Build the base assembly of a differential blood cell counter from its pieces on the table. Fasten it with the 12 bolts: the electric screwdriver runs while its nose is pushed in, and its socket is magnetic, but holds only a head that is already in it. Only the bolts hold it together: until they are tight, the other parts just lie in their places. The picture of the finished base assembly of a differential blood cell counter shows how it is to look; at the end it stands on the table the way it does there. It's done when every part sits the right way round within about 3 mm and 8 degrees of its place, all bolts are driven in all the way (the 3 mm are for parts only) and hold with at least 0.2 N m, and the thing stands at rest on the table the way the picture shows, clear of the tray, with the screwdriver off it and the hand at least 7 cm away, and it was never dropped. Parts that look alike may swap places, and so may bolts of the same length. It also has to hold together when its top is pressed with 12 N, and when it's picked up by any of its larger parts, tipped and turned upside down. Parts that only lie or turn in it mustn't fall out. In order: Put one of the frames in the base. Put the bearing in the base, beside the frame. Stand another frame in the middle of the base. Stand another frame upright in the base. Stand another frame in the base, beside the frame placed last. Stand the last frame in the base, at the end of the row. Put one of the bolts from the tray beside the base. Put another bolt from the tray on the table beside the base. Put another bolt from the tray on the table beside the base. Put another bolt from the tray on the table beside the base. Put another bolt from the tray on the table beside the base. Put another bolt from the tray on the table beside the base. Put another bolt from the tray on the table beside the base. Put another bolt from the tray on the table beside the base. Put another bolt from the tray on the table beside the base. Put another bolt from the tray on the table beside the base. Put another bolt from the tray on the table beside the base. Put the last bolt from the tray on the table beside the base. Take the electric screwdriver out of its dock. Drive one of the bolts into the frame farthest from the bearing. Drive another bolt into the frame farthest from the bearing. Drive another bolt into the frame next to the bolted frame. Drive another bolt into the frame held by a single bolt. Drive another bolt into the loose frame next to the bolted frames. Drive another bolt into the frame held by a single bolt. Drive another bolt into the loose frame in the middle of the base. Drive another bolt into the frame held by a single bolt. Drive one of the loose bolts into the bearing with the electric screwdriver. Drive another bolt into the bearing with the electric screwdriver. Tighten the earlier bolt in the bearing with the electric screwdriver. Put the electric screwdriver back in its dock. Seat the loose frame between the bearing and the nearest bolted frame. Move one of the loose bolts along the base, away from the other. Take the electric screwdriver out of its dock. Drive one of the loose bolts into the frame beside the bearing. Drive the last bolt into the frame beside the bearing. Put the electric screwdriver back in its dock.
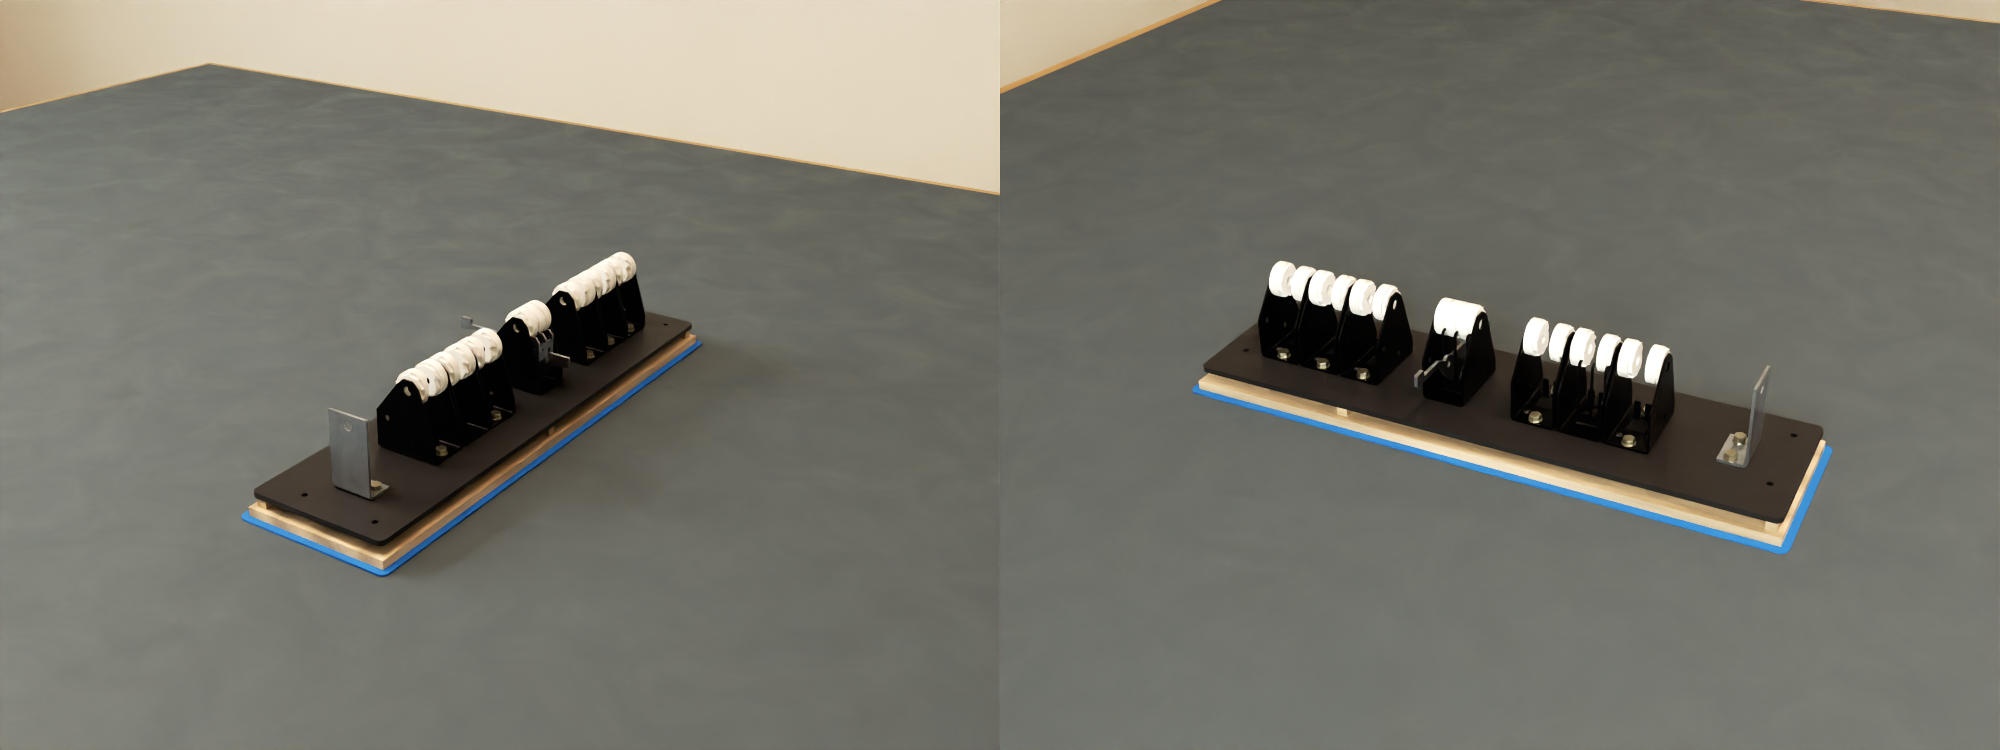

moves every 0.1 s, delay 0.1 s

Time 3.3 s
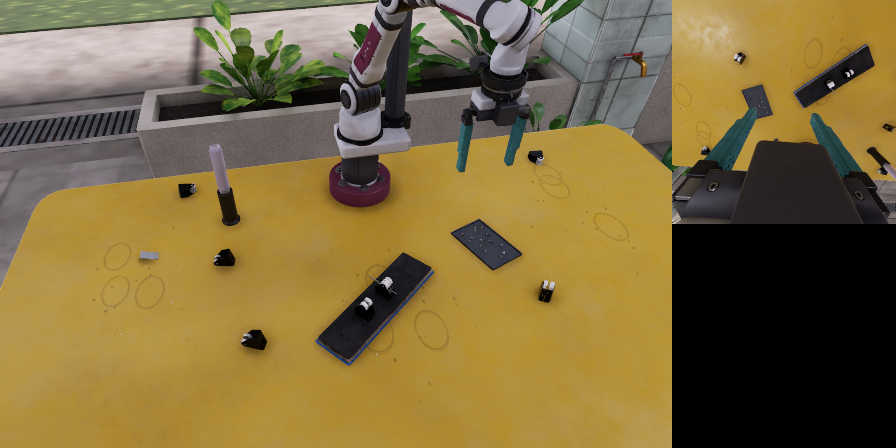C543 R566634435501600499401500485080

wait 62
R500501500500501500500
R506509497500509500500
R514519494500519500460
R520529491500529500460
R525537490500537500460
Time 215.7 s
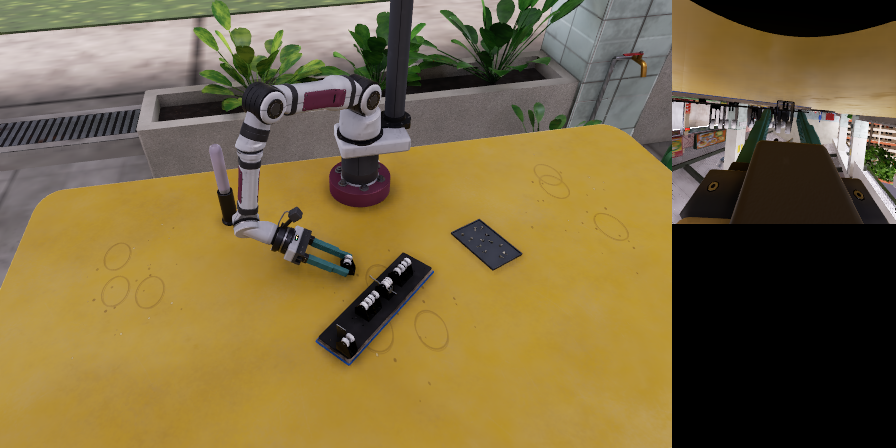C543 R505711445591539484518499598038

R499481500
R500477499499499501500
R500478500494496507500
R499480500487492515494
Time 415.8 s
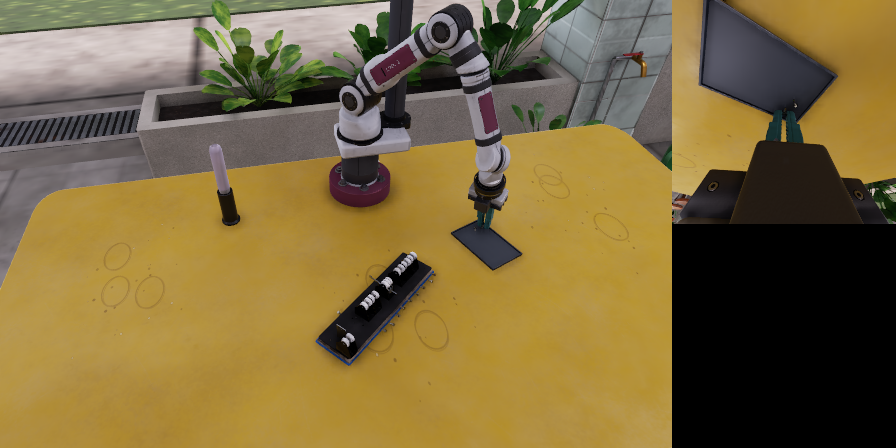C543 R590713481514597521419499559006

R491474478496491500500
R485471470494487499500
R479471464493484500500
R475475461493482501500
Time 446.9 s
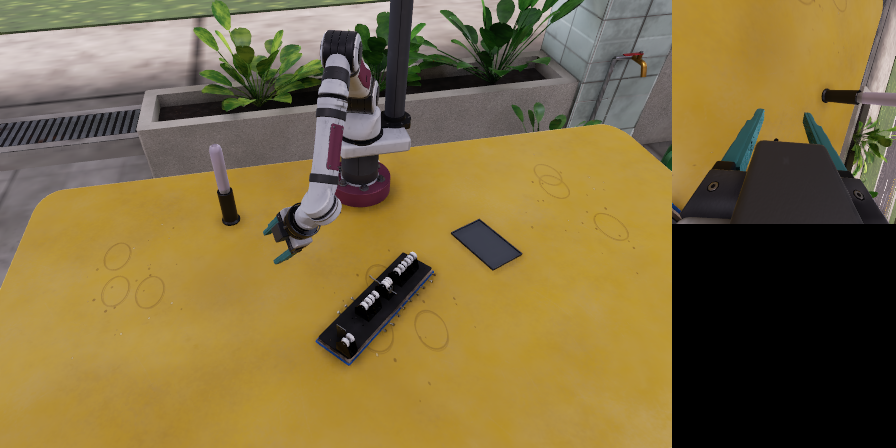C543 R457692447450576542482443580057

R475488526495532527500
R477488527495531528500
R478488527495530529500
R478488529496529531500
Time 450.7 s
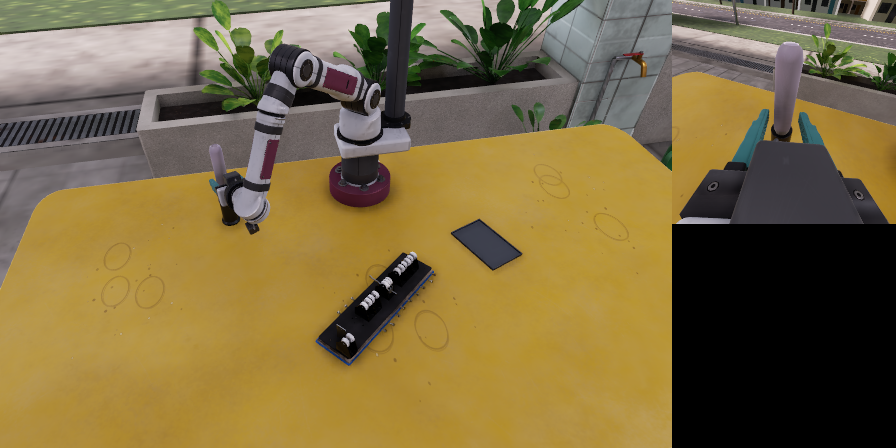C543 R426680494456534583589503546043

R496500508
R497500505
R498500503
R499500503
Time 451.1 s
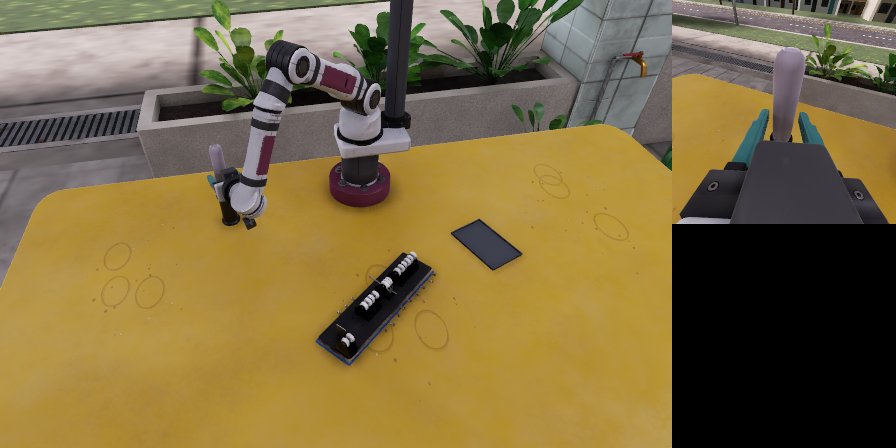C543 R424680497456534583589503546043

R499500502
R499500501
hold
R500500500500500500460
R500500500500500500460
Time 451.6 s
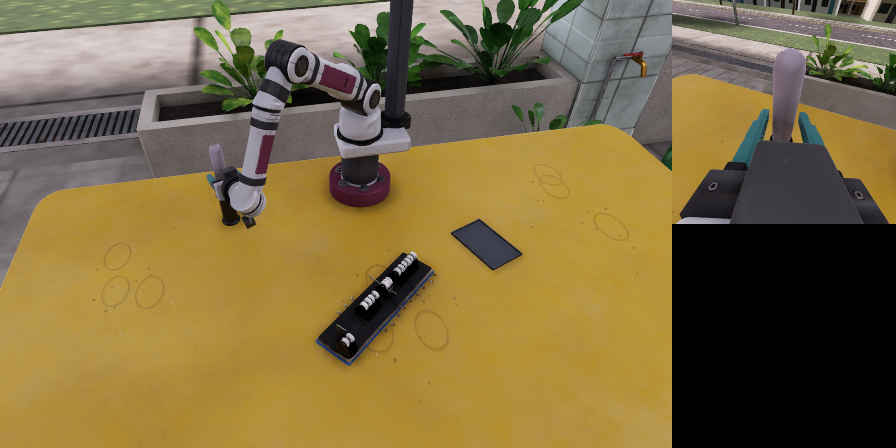C543 R424680498456534583589503546043

R500500500500500500460
R500500500500500500470
hold
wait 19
R500497500
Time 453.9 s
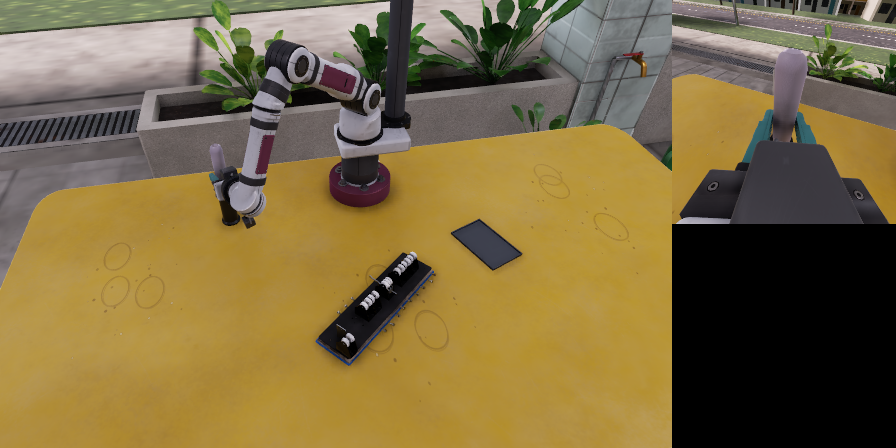C543 R423680498456534583589503546030

R500488501
R500477500
R500465499
R501457499
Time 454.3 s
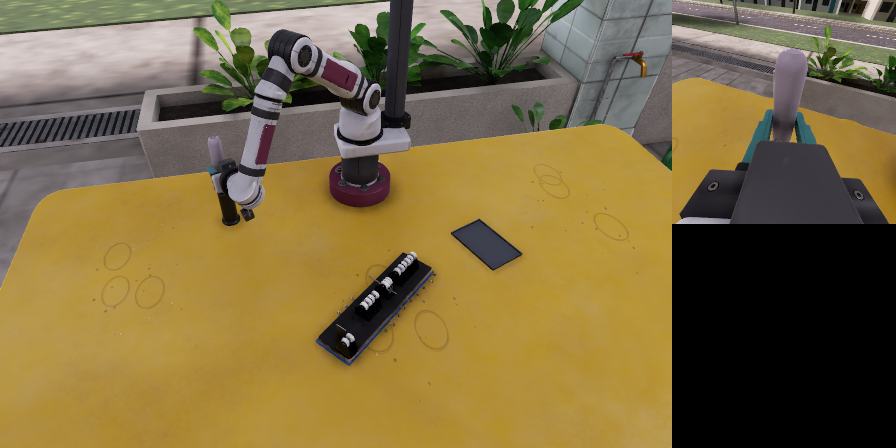C543 R423673498456535583589502546030

R502455499
R500457496501499499500
R497466487501495496500
R495476476501490492500
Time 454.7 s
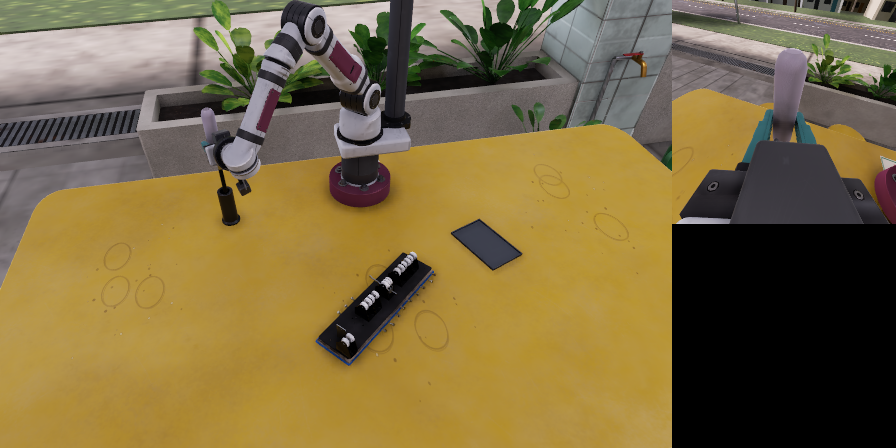C543 R424654496455536582588501548030

R494488463500484487500
R496498454500480483500
R499504451501478482500
R502508449501477483500
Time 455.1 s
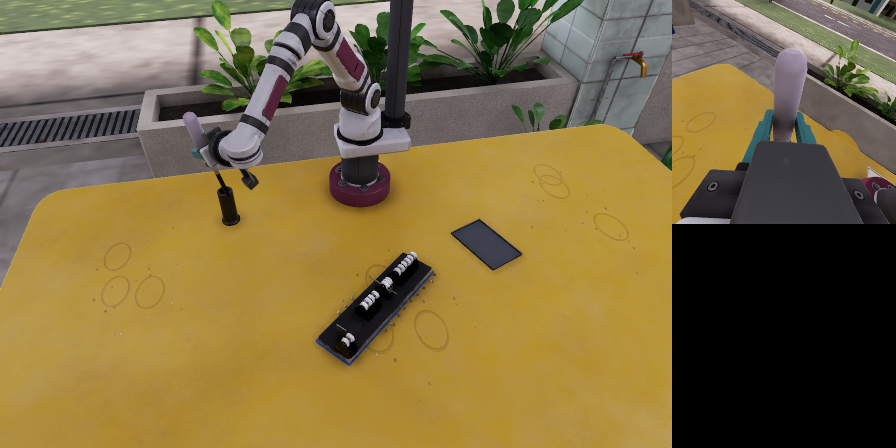C543 R422651479446547570572483568030

R506509446501476483500
R512510445502476483500
R517514447503476484500
R521517448503476485500
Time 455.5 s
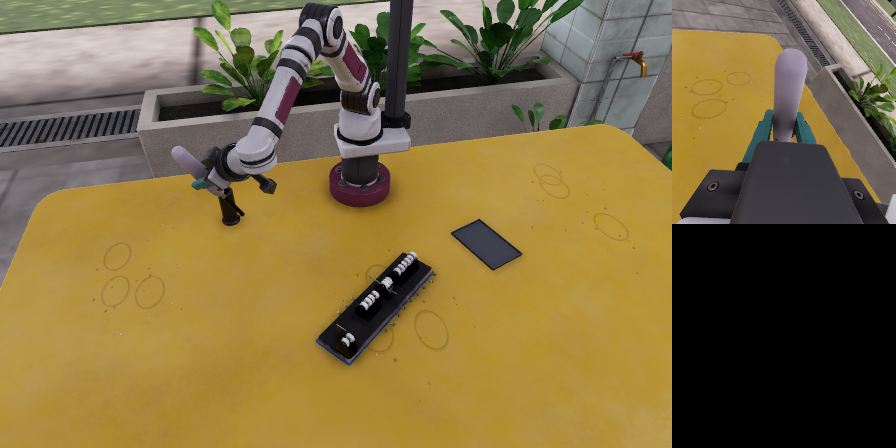C543 R426655456438560551538466586030

R525516450503477485500
R528515451503477486500
R530516452504477487500
R532516453504477487500
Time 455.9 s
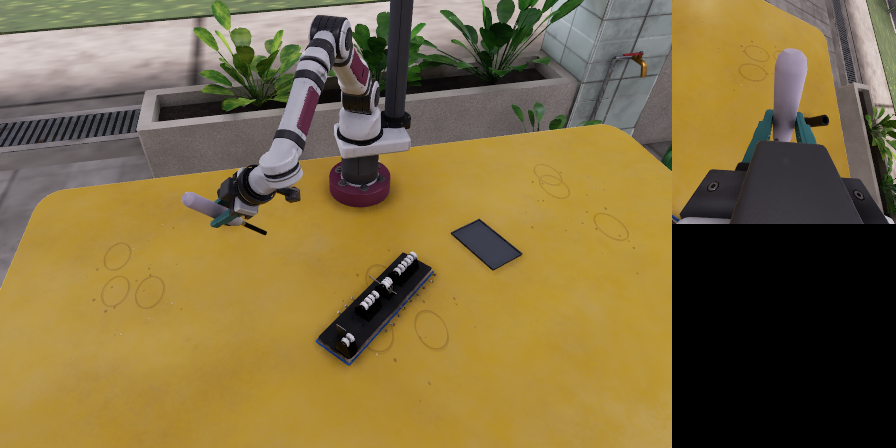C543 R437662434437571533498456590030

R535515456504477488500
R538514459504478489500
R539514462504478489500
R541515466504478489500
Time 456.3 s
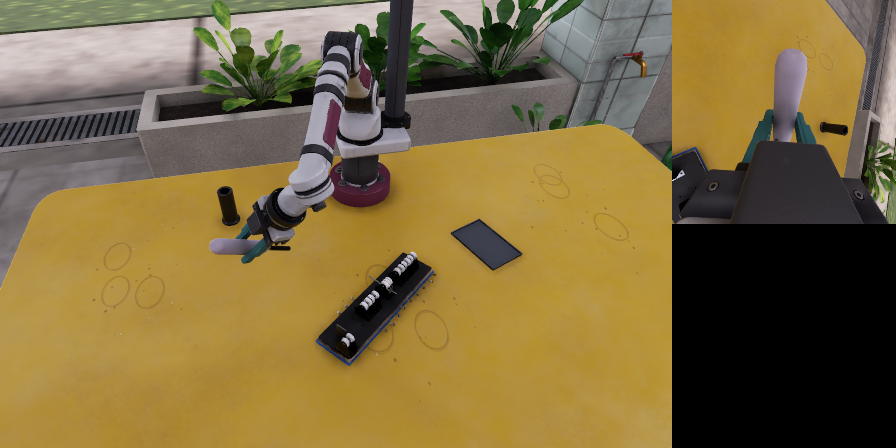C543 R455669413443580517457454577030

R544516470504478490500
R547517474504478490500
R550515478504479490500
R552514481505479491500
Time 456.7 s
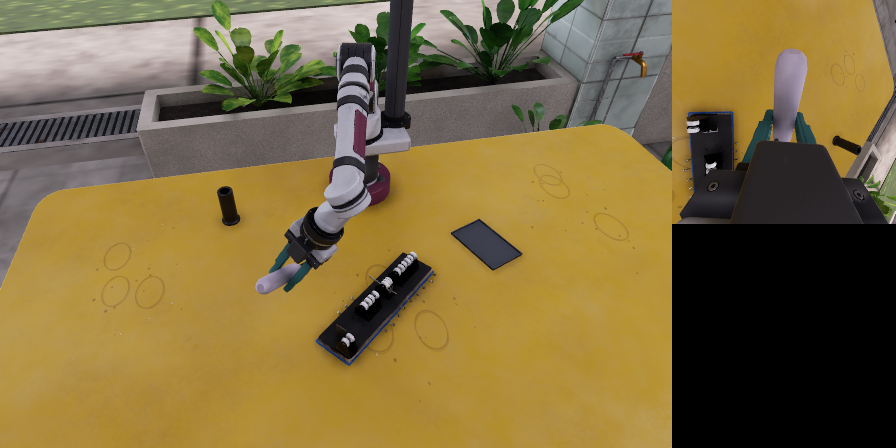C543 R473676402450587506432456559030

R554512482505478492500
R556511484505479491500
R556512487504479491500
R557512491504479492500
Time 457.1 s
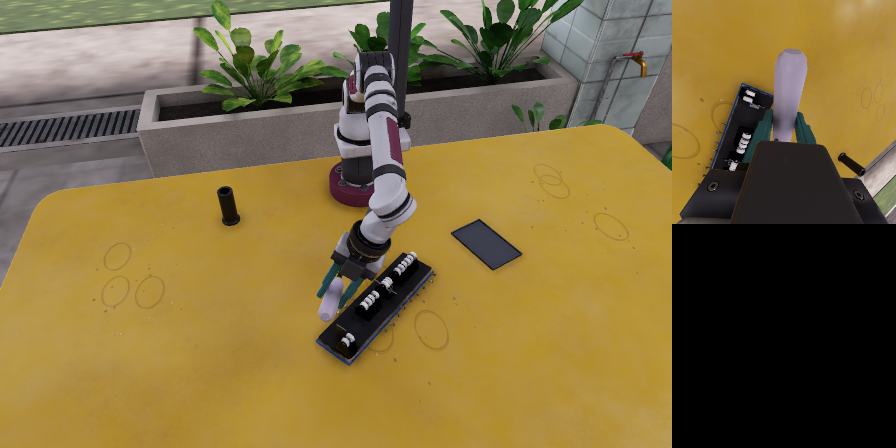C543 R497681395460592499412463530030

R557510494505479492500
R557508497505479492500
R556508500504480492500
R556510503504480493500
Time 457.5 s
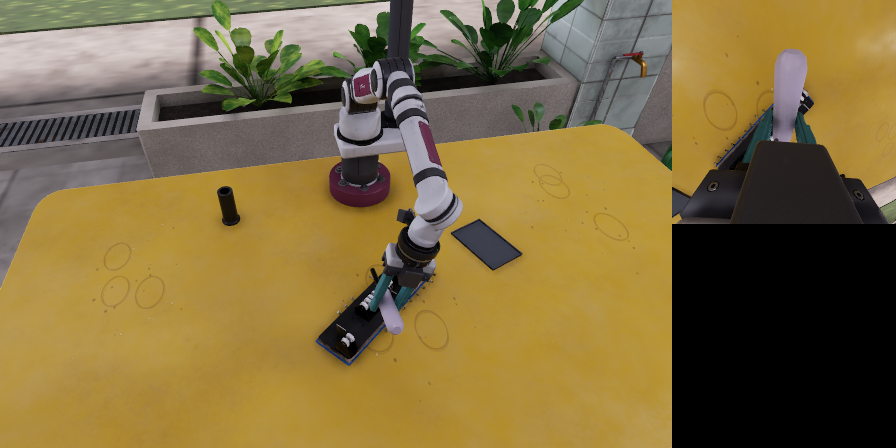C543 R521685393472596495404471498030

R557511506504479493500
R558511509505479493500
R558510513505479493500
R557509516504479493500
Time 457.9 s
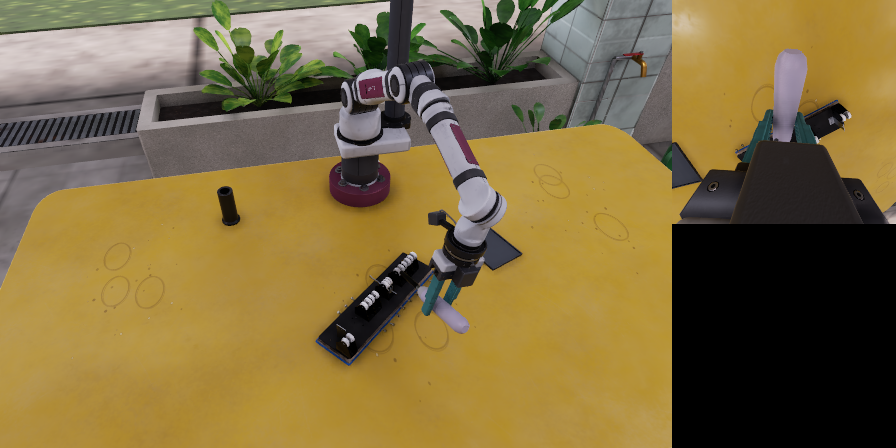C543 R547689396483598494408482466030

R556507517504480493500
R553507520505480493500
R549510525505479493500
R541514527504481493500
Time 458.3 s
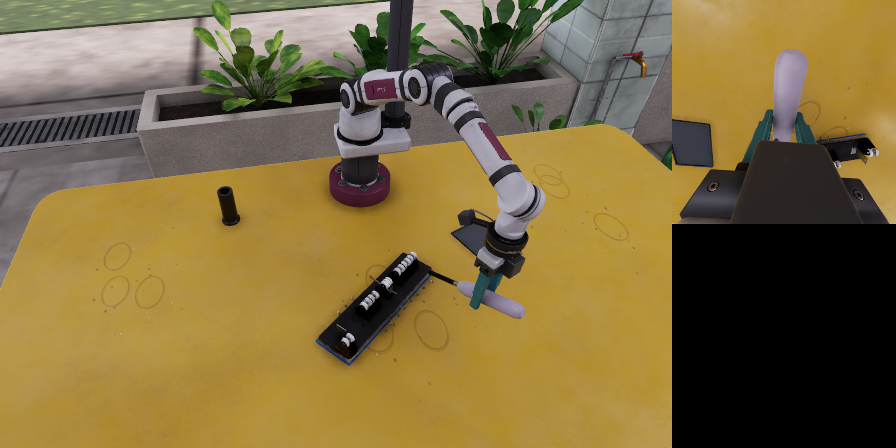C543 R570693405494600496422493438030

R526521524503486495500
R512526518502492497500
R503524510502496498500
R499516504501499499500
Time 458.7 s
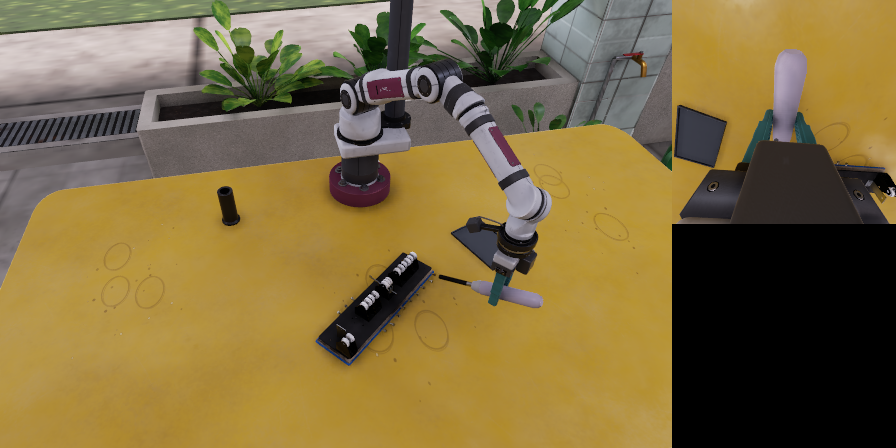C543 R580702414500600500435500424030

R499507502
hold
hold
hold
hold
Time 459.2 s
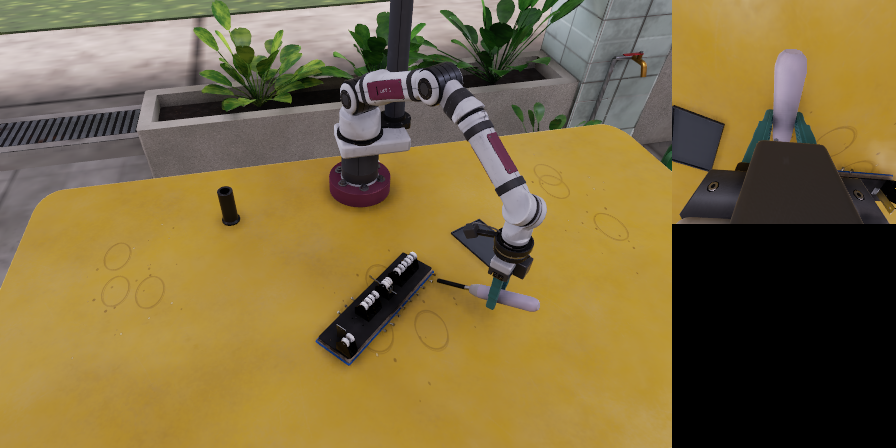C543 R580705414501600500435500424030

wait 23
R500500500
R498502500
R497504500
R498503499
R499502499
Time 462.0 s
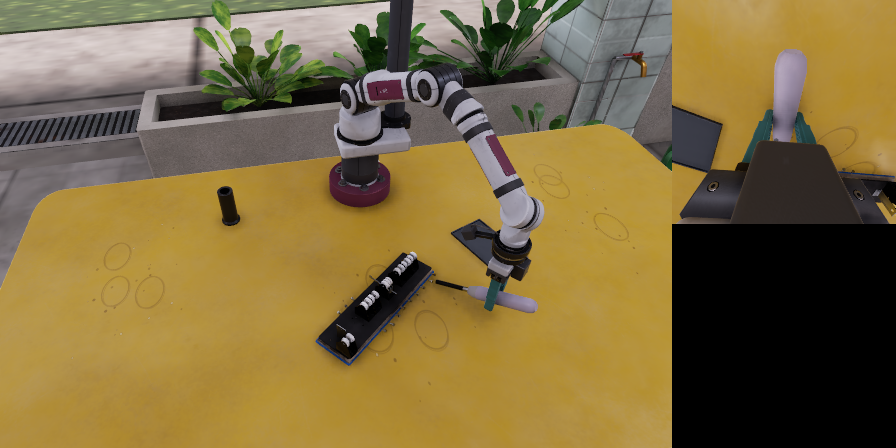C543 R579707414501600500435501424030

hold
R500500500
R500500500
R499500500
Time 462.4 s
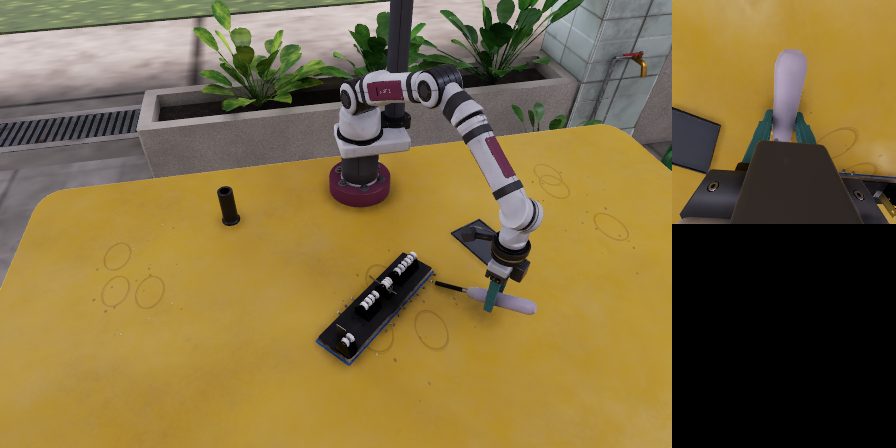C543 R579708414501600500435500424030

R499500500
hold
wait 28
R498500502
R497499503
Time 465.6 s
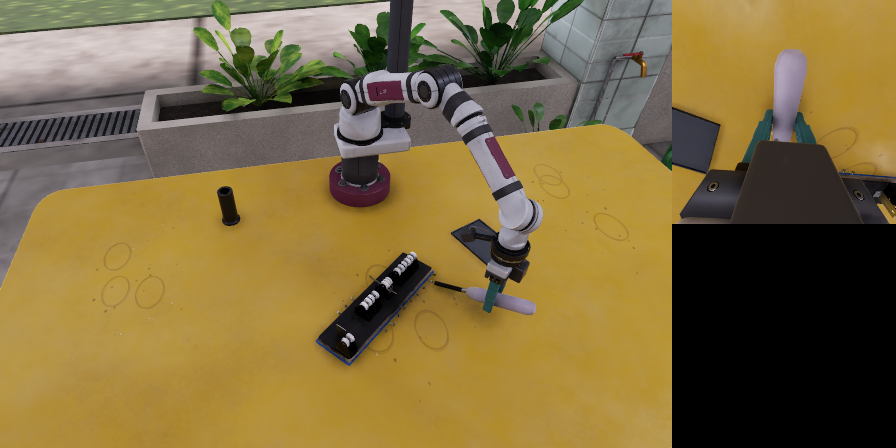C543 R579708414500600500435500424030

R497499503
R498499502
R498499501
R498499501
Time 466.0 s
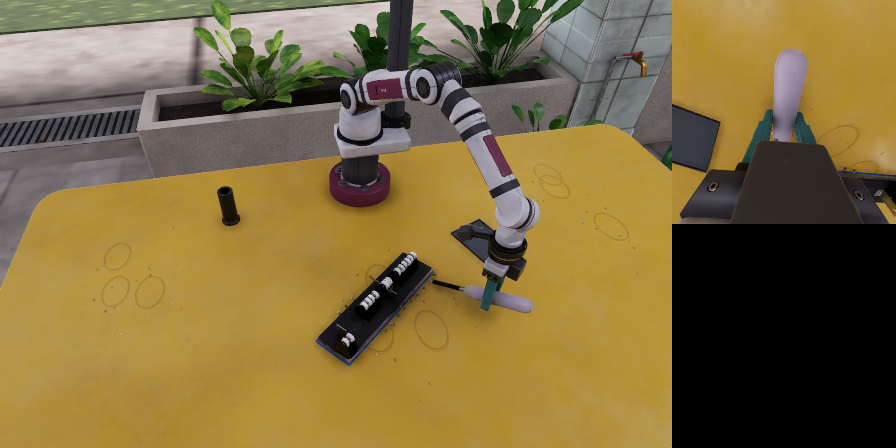C543 R577708415501600500435500424030

R498499502
R498499502
hold
R499499501
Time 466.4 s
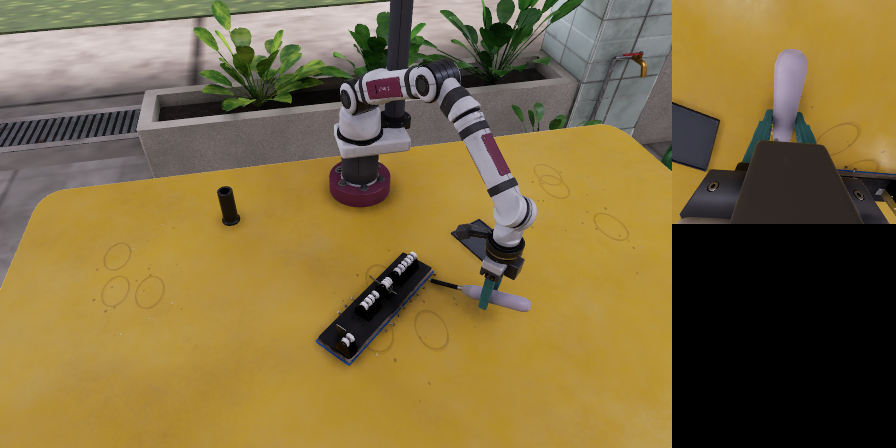C543 R577708416501600500435500424030

R498500501
R498500501
hold
R499500501
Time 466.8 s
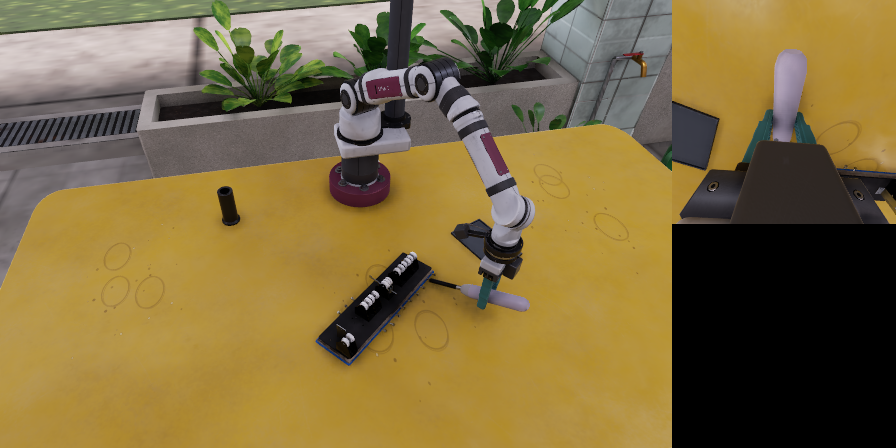C543 R576708416501600500435500424030

R498500501
hold
R499500501
hold
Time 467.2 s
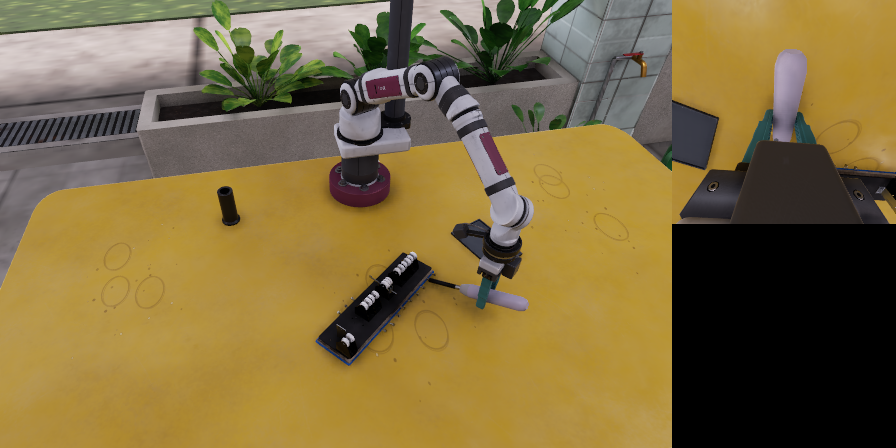C543 R575708417501600500435500424030

R500499501
R502498499
R504496497
R506496496
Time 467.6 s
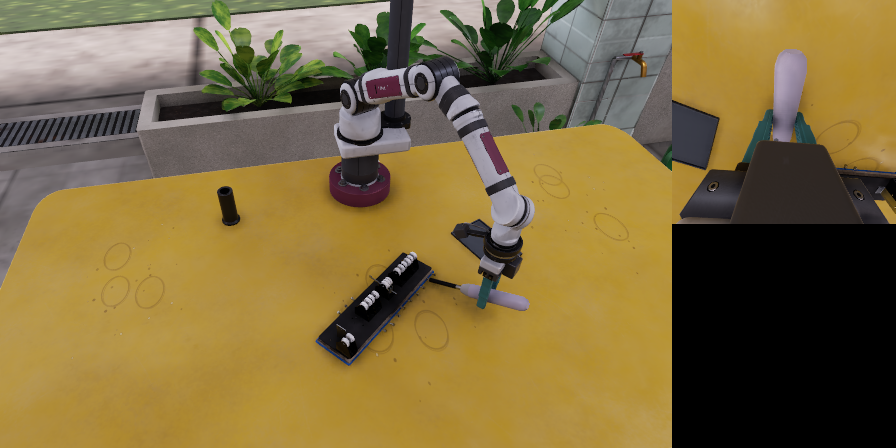C543 R576707416501600500435500424030

R507496495
R507496494
hold
hold
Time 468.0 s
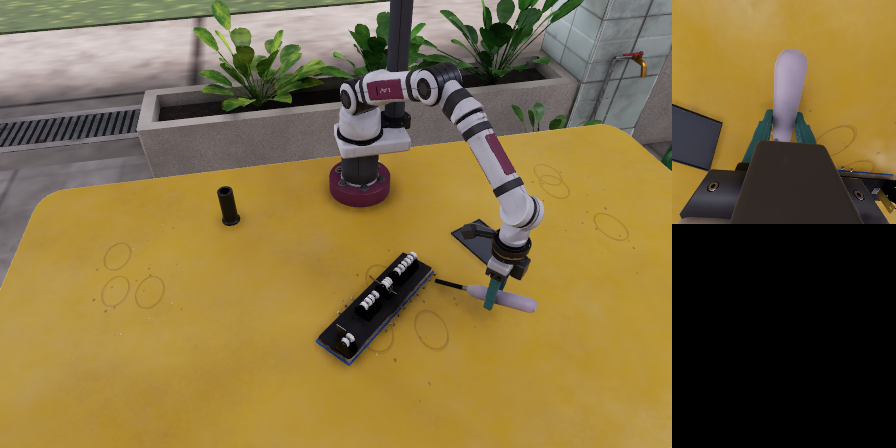C543 R579706414501600500435500424030

hold
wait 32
R499499499499501501500
R497499494496502504500
R495499490492504507500
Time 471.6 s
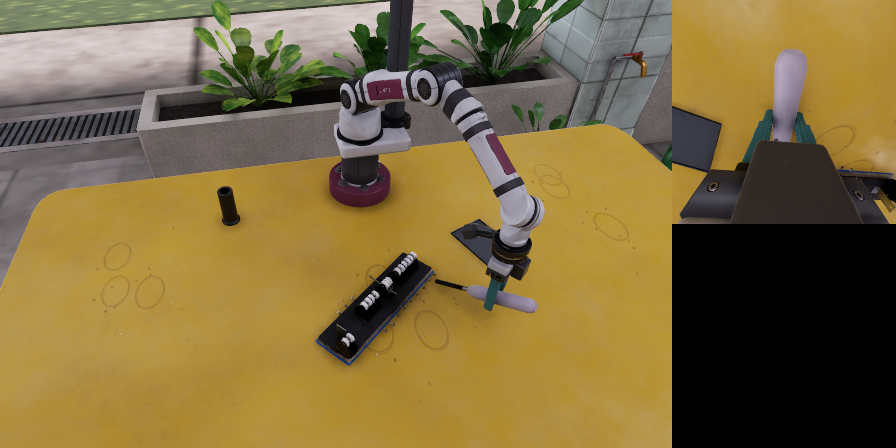C543 R578706414499600499434499425030

R493499488490505509500
R492499489490505509500
R493500492492504507500
R495500497495502504500
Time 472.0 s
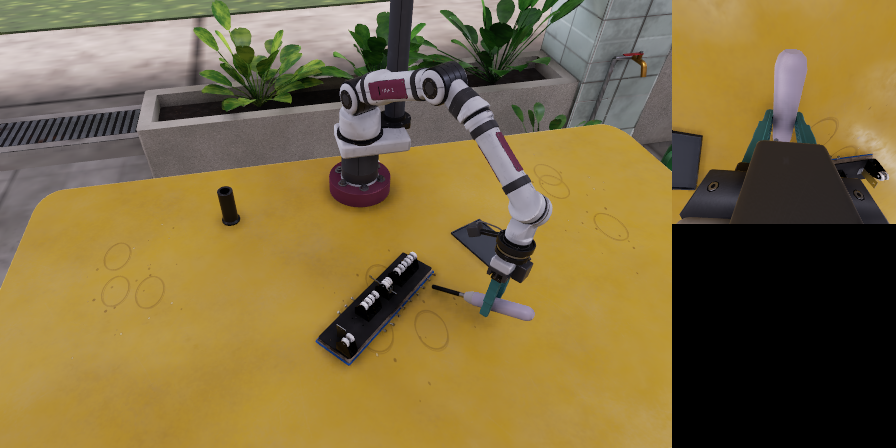C543 R575706409486598486430480431030

R497500500497501502500
hold
hold
hold
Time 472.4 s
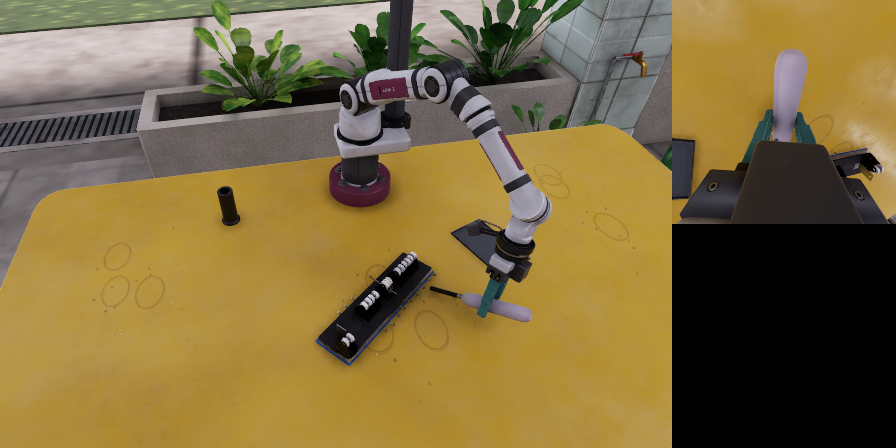C543 R574707408484597482430476433030

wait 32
R497501500
R493503500
R493503501
R496502502
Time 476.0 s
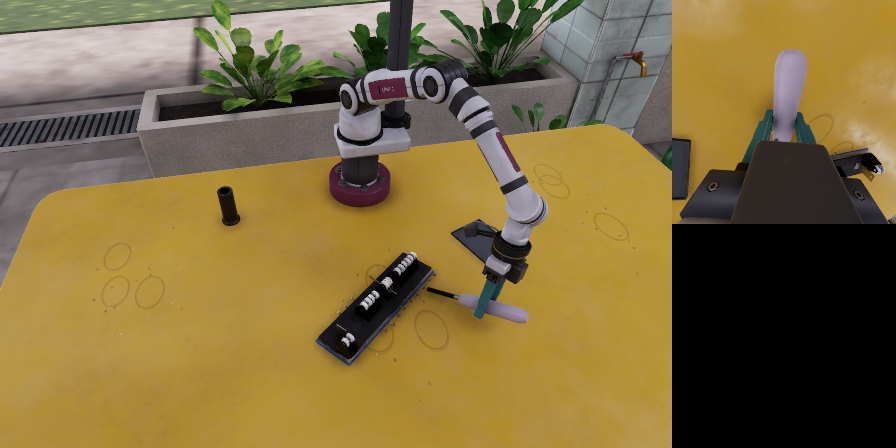C543 R572708408484597482430476433030

R497501502
R498501502500500500500
R498500502
hold
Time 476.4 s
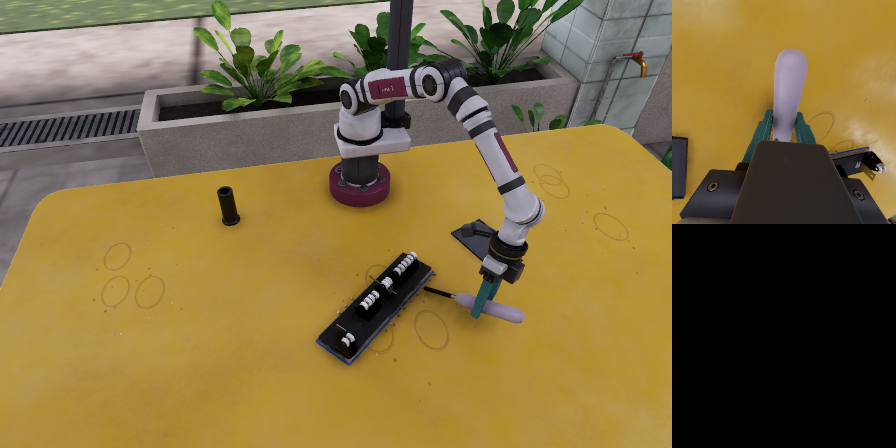C543 R571708409483597483430476433030

R499500501
R498500501
hold
R498499500
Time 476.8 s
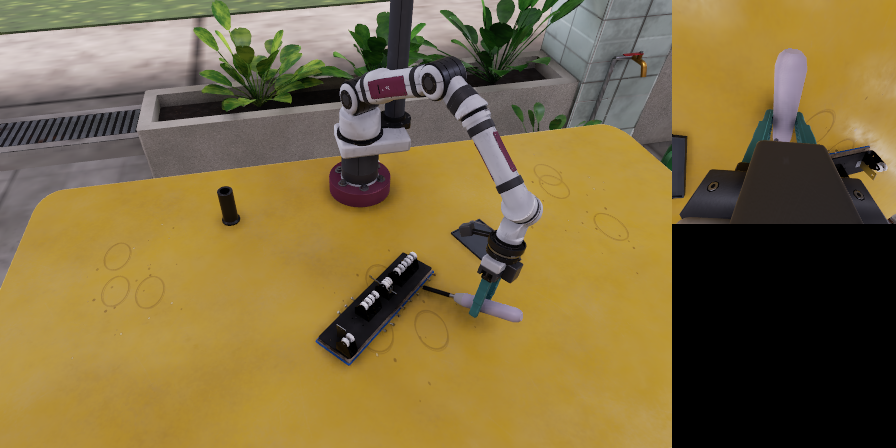C543 R570708410483597483430476433030

R498499501
hold
R498500502
hold
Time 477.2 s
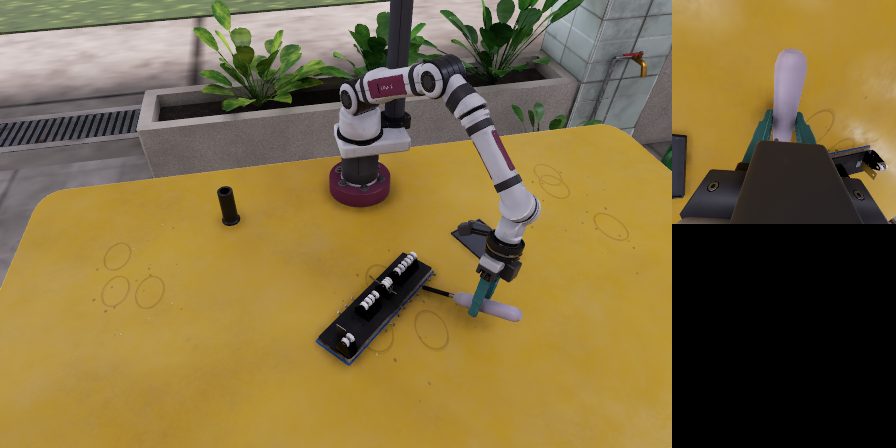C543 R570708410484597482429476433030

R499500501
R500499501
R503498499
R505497497
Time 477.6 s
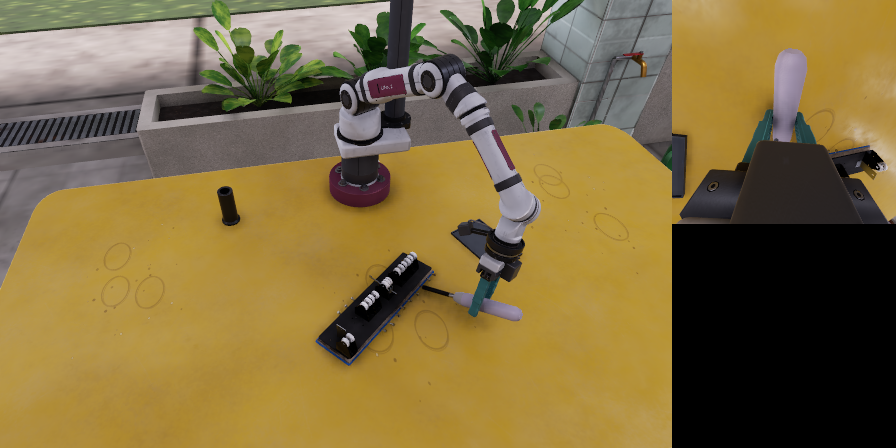C543 R570708410484597482430476433030

R508496494
R509496494
R506497496
hold
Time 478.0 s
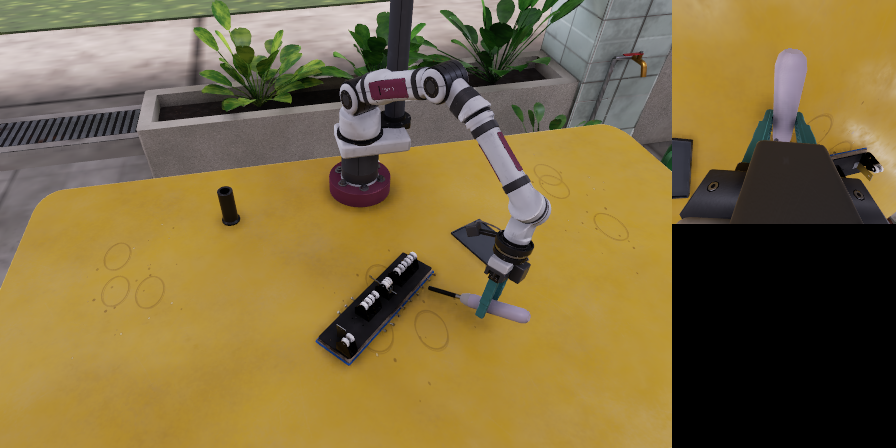C543 R573707408483597483430476433030

hold
hold
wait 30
R502499502502499499500
R506499506506497495500
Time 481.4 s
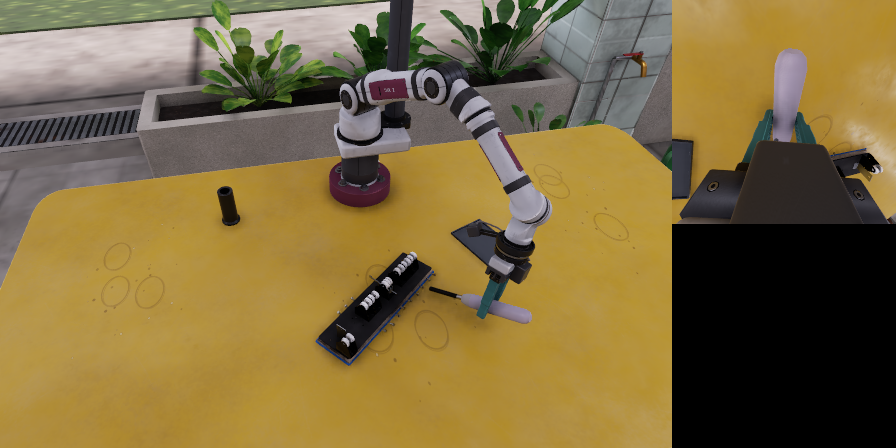C543 R574706408484597483430476433030

R509499510510496492500
R513498515513494489500
R515497518515492487500
R514497519516492486500
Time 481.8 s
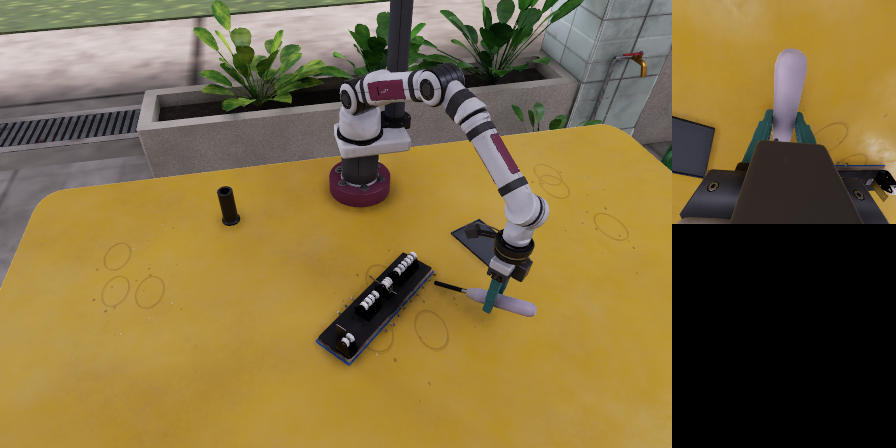C543 R578706413498600498434497425030

R512499518515493487500
R507500514511495491500
R502501509506497495500
R500500504503499498500
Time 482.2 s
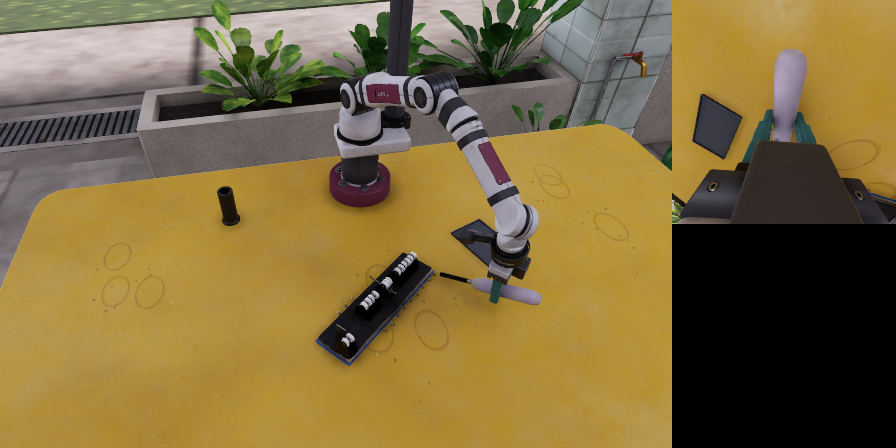C543 R583706421513598517443522421030

hold
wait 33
R499500500
R498502499
R496504499
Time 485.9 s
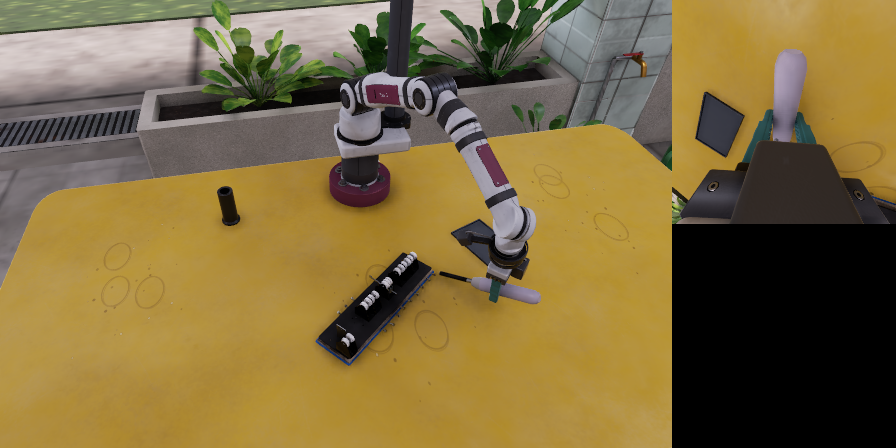C543 R583706421514597518443523421030

R495504499
R496503500
R497501501
R498499501
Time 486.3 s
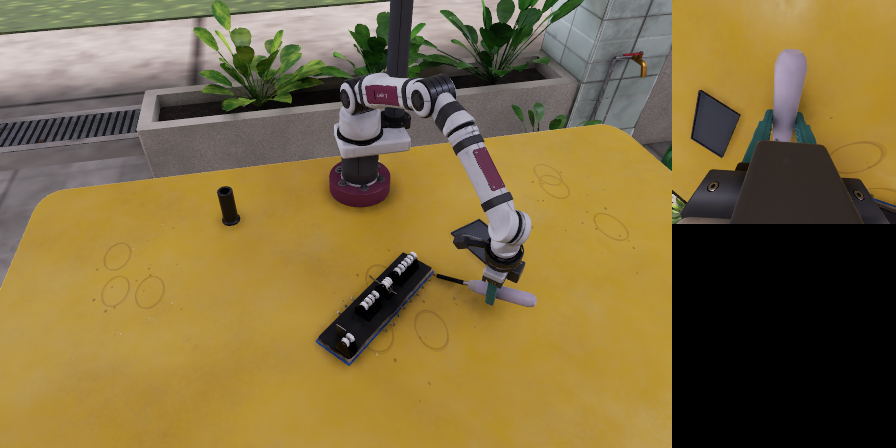C543 R581708421514597519443523421030

R498499502
hold
R499499501
R499499501
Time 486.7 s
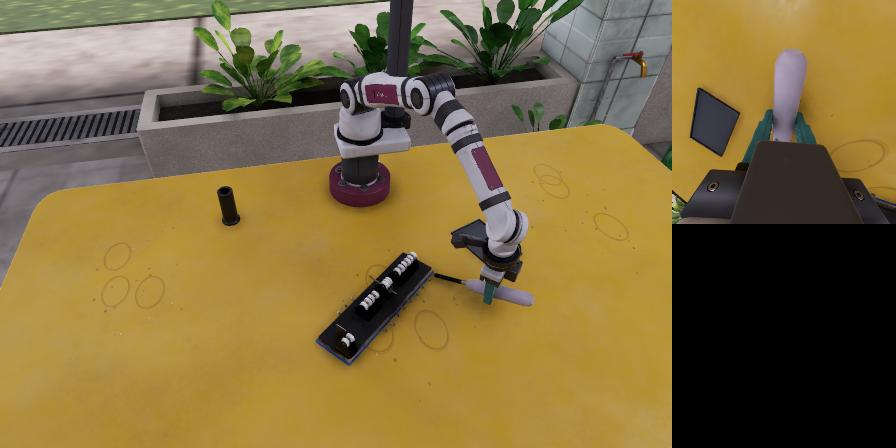C543 R580708421514597519443523421030

R498499501
hold
R499500501
hold
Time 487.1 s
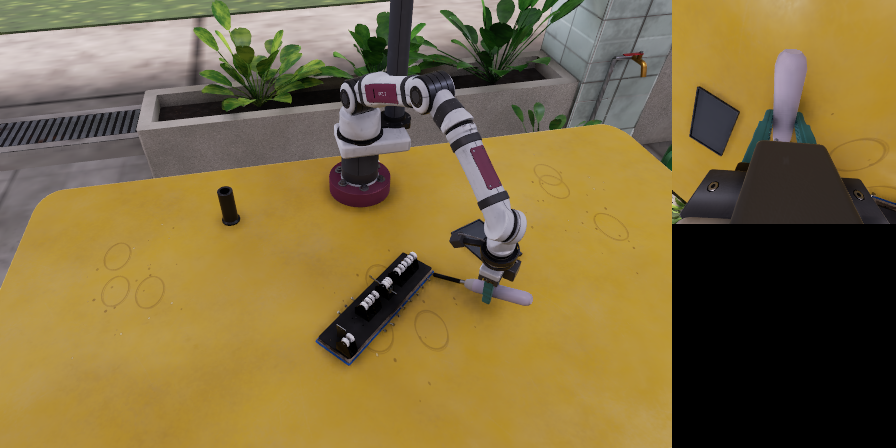C543 R580708422514597518443523421030

R500498500
R502497499
R504496497
R505496495
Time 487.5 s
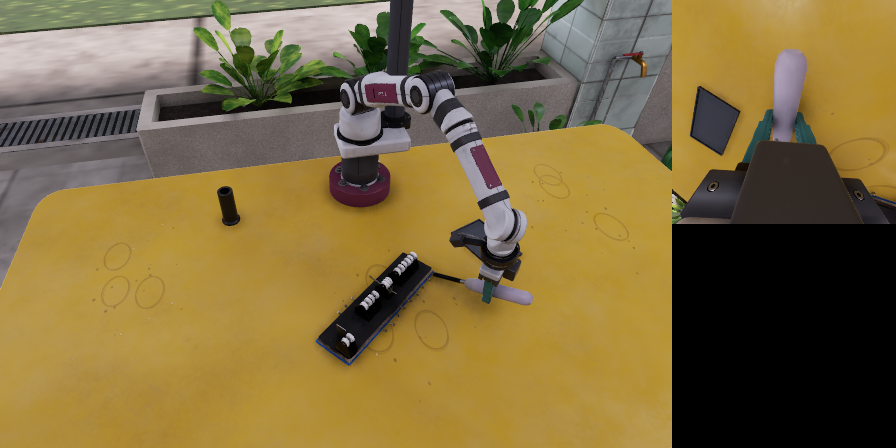C543 R580708422514597519443523421030

R507496494
R507497494
R505499496
hold
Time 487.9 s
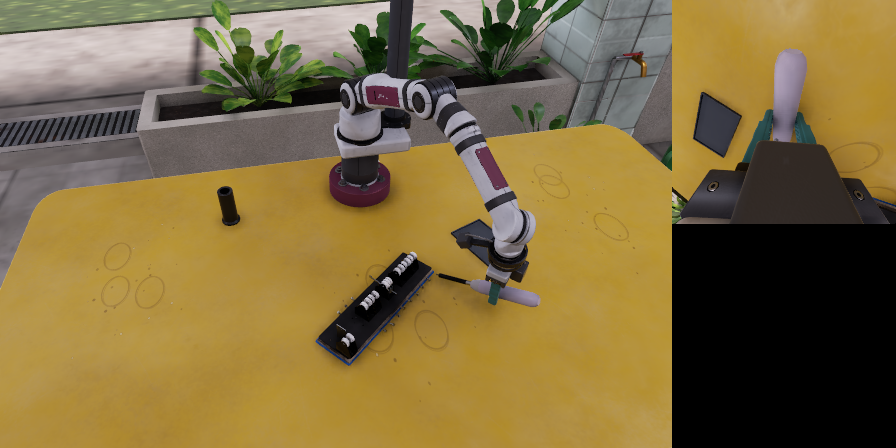C543 R583707419513597519443523421030

R500499500
hold
hold
hold
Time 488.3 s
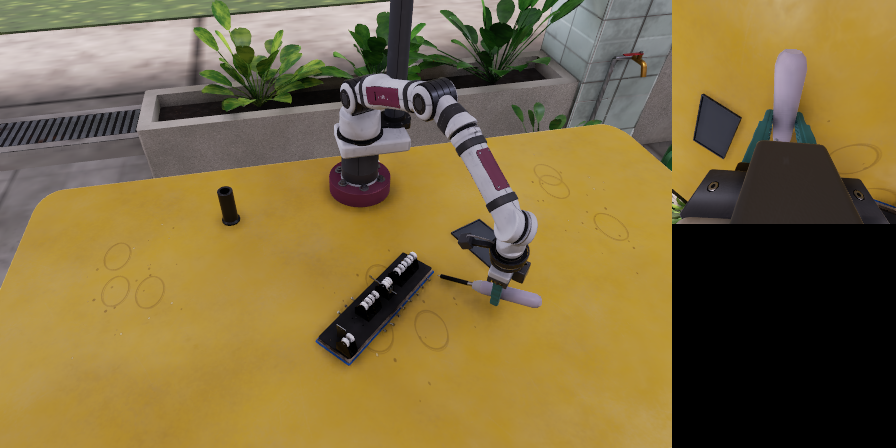C543 R583707419514597519443523421030

hold
hold
hold
hold
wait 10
